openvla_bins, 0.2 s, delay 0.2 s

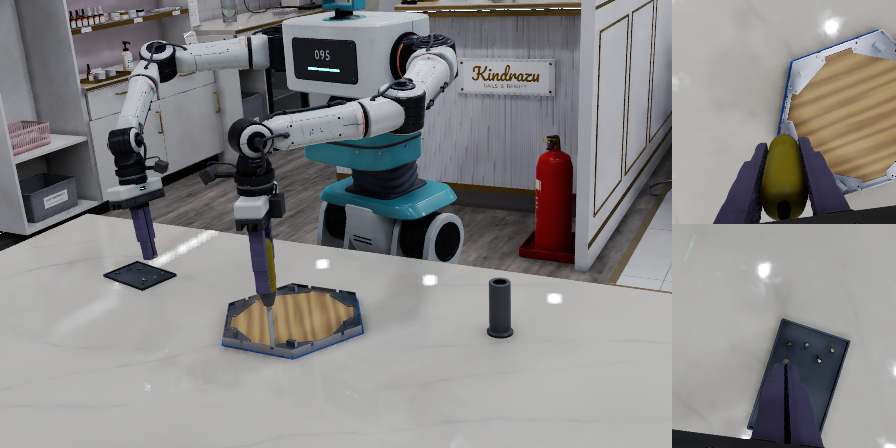R -424 68 1905, 17 97 19, -52 25 -81, 2. L -123 101 1468, 7 94 33, 15 -34 93, 34. Base. Camera 721, -7 -94 -34

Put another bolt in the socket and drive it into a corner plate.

140 120 141 101 150 107 0 128 128 128 127 118 124 48 128 128 128
